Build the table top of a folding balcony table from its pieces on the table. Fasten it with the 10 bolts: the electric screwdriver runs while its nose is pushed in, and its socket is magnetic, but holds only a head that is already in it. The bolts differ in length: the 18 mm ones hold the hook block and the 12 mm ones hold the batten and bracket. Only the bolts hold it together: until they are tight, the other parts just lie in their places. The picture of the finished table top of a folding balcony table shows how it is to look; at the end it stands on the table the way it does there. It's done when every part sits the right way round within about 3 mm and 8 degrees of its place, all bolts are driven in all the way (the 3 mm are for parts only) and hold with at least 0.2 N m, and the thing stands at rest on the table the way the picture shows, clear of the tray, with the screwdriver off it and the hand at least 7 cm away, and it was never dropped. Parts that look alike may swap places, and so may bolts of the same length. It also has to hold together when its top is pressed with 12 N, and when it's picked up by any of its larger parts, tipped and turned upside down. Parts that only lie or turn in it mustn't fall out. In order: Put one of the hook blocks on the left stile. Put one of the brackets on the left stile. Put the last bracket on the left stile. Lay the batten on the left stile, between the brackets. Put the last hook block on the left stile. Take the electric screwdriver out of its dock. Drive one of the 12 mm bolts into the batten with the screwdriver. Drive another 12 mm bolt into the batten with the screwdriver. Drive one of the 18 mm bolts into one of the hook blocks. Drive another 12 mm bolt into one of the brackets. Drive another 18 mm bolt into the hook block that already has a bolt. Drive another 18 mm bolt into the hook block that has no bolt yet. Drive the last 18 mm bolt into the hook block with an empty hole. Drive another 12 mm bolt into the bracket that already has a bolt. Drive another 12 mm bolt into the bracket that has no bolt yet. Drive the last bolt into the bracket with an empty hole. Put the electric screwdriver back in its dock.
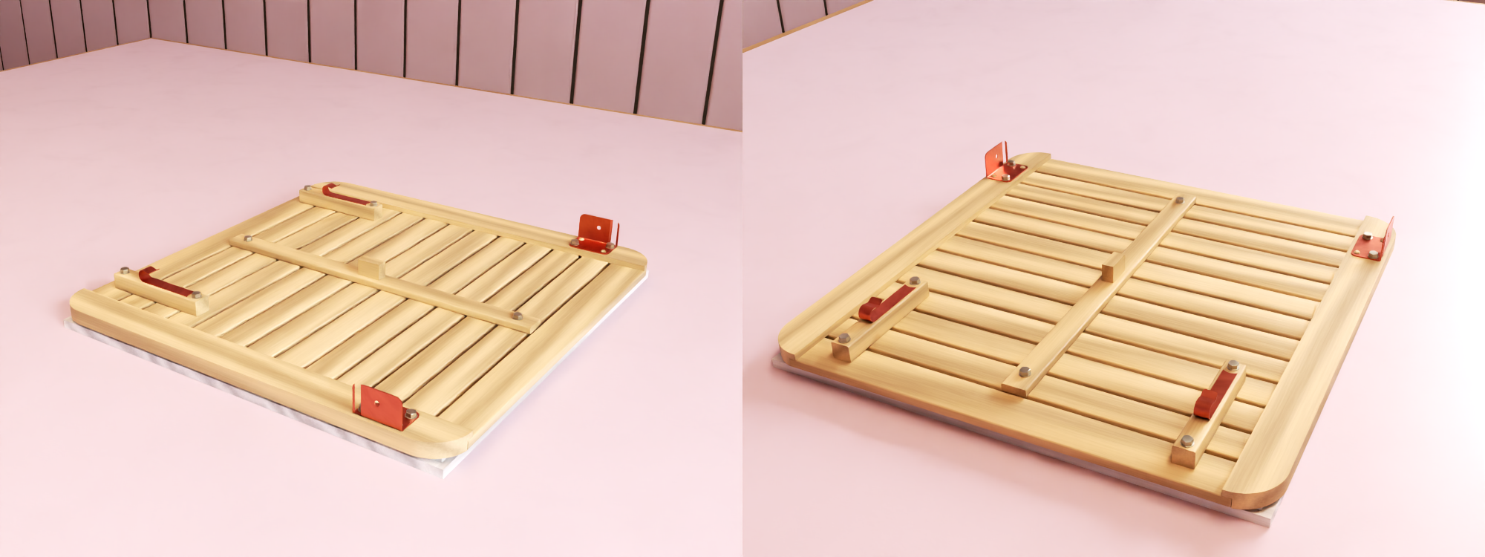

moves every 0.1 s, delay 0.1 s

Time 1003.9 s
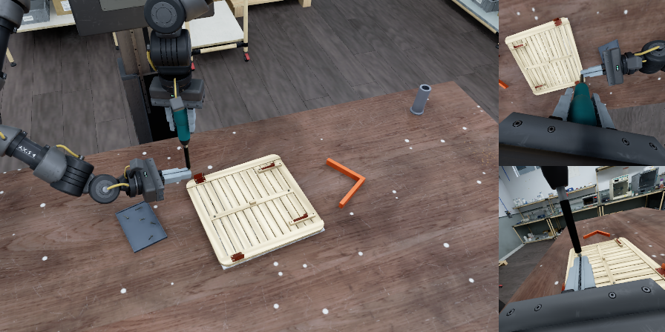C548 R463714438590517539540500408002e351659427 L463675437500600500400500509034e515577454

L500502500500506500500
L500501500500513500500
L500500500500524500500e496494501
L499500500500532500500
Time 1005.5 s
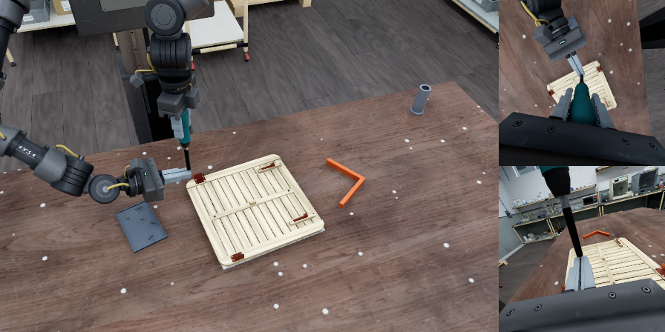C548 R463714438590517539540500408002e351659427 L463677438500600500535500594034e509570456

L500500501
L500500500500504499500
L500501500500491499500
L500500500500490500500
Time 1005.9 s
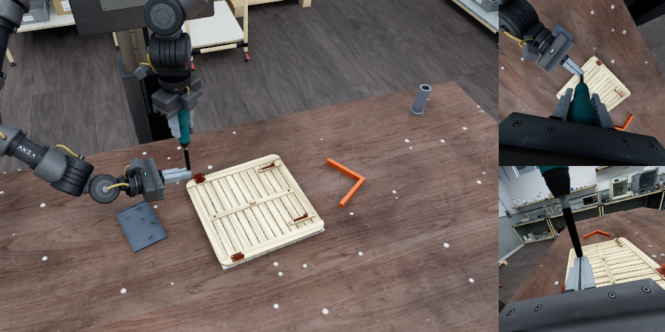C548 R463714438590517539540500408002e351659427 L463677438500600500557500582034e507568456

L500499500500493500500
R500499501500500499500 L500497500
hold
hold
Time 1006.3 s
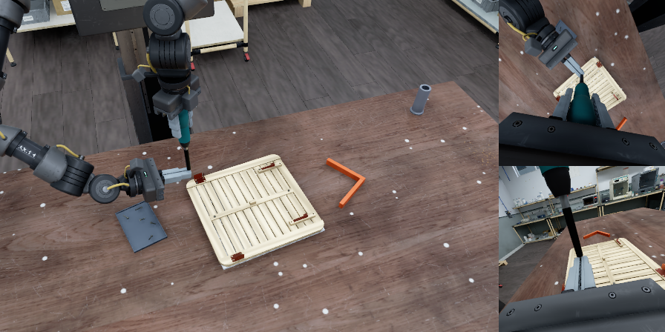C548 R463714438590517539540499408002e351659427 L463677438500600501551499586034e507568456

hold
hold
hold
R500500500
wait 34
R500500501500500500514
R500501501500500500508
hold
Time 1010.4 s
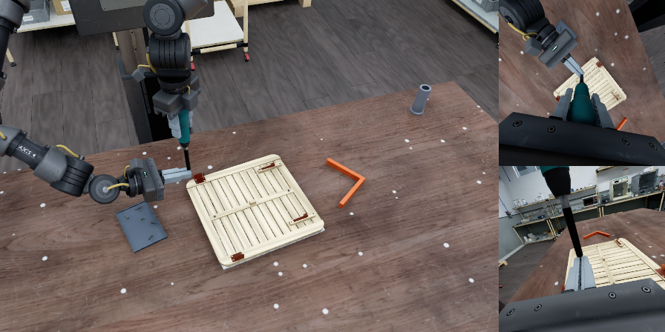C548 R463714438591517539540499408002e351659427 L463677438500600500551499586034e507568456

hold
hold
R497499498
R492499496
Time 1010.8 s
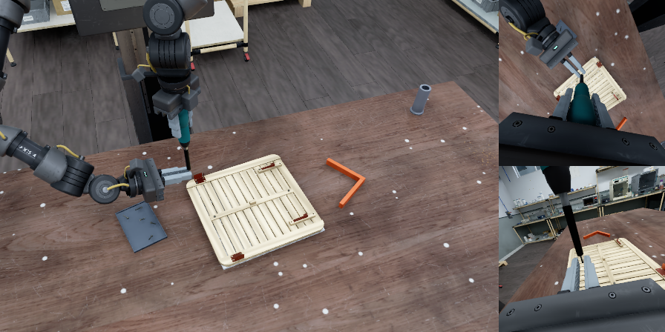C548 R463715438590517539540500408010e351660427 L463676438500600500551499586034e507568456

R483500493500500501500 L501495501
R475501491499500503500 L502490501
R469504490495500508500 L508485505500497500500
R466508492491499515500e479469486 L518485511500494500500
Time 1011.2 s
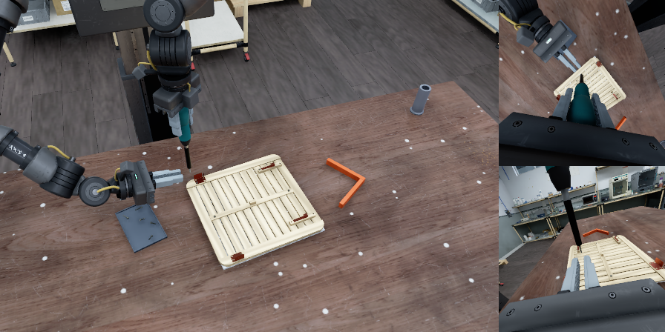C548 R456715435590519539540500408010e347658427 L463674438500600500550500586034e508567457

R467513495487499522500 L531489519500490500500
R469516498484498527500 L542494526500488500500e539490516
R472518500483498530500 L547500530500485500500
R473518501483497531500 L548505531500484500500
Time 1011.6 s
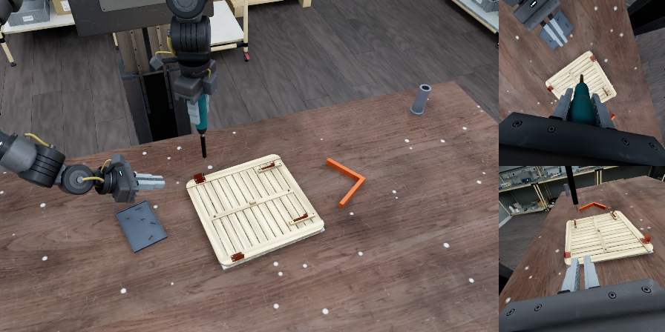C548 R443721433577556533542495409010e340642420 L477671447500600500536500593034e523562463

R473519501483497531500 L548510530500484500500
R474519501483496531500 L548513530501484500500e551515519
R475520501484496531500 L550516529501484500500
R478520502484496532500e556482483 L550518529501485500500e557531525
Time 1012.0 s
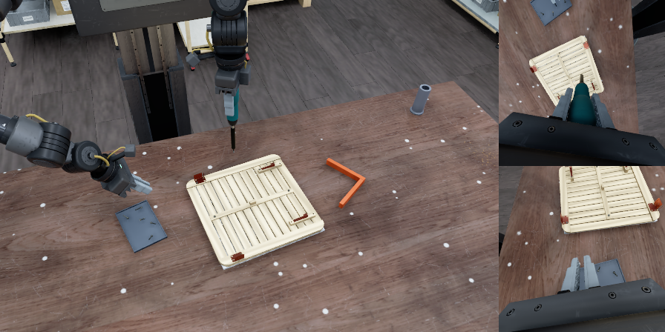C548 R432728434546587519548494413010e349632413 L496676458500600500515500599034e542567470

R479522503485496532500 L549521527500485500500
R479525503485496531500 L547524526500485500500e555542532
R482528503487497527500 L546529525500486500500
R487529503490498521500 L541532525500487500500e546548538
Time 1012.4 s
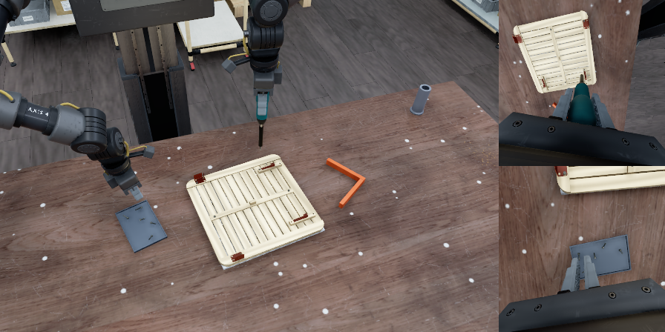C548 R425736434513599504554497416010e367630410 L512684467499600500497500600034e558578479

R492527503494498514500e535524511 L534535522500489499500
R496523501497499508500 L526535517500492499500e525542527
R497518500 L516531510500495500500
R498513499 L506526506e510533511
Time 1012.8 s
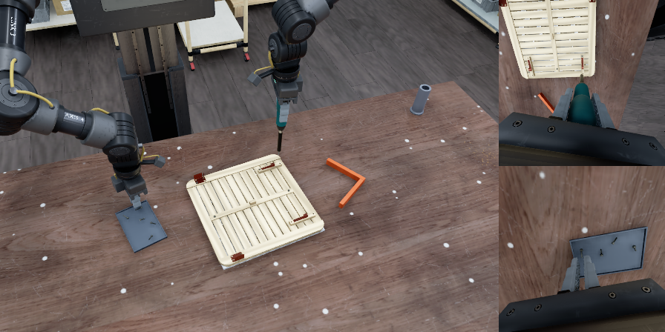C548 R422747435496600497556500417010e383639414 L526699475500600500484500599034e574598493

R499507500 L501519502
L500513501
L500508500
hold
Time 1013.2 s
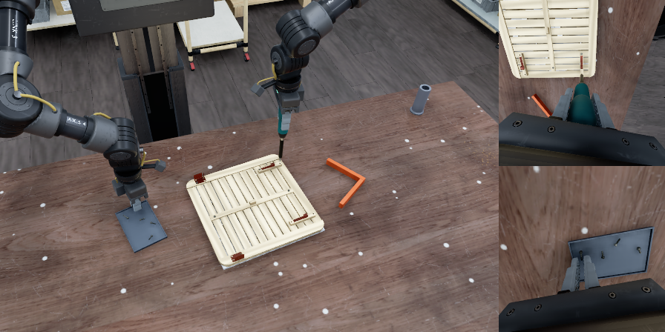C548 R422748435496600497556500417010e383639415 L526705475499600500483500599034e575605494

hold
hold
hold
hold
hold
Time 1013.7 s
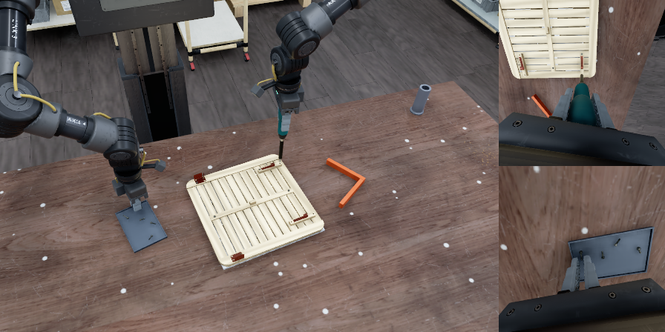C548 R422748435496600497556500417010e383639415 L526706475499600500483500599034e575605494

hold
hold
hold
hold
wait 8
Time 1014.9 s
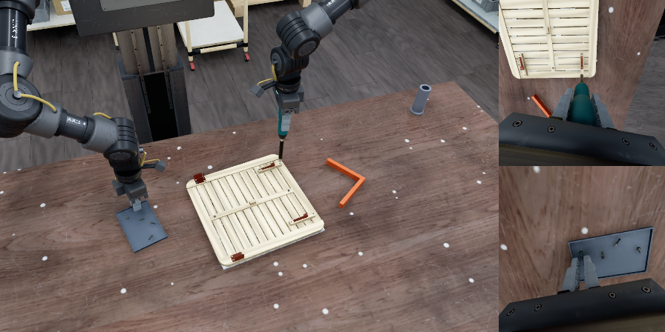C548 R422748435496600497556500417010e383639415 L526706475499600500483500599034e575605494

hold
hold
hold
hold
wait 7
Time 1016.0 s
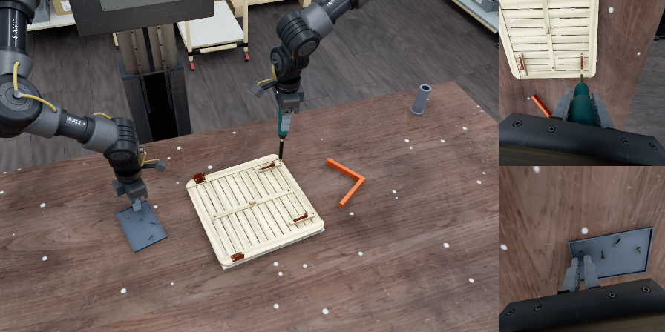C548 R422748435496600497556500417010e383639415 L526706475499600500483500599034e575605494

hold
hold
hold
hold
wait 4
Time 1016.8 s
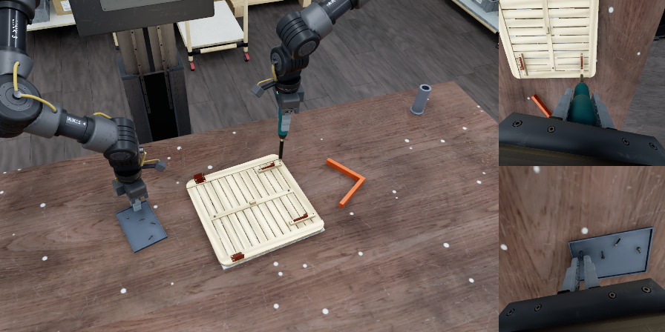C548 R422748435496600497556500417010e383639415 L526706475499600500483500599034e575605494

hold
hold
hold
hold
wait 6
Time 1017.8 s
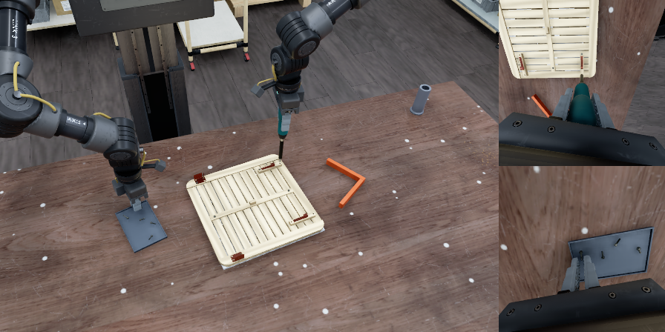C548 R422748435496600497556500417010e383639415 L526706475499600500483500599034e575605494

hold
hold
hold
hold
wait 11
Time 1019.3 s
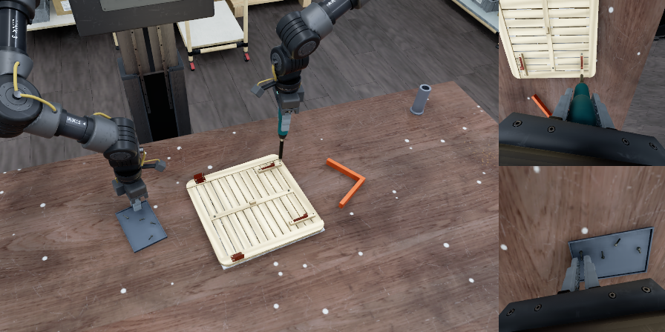C548 R422748435496600497556500417010e383639415 L526706475499600500483500599034e575605494

hold
hold
hold
hold
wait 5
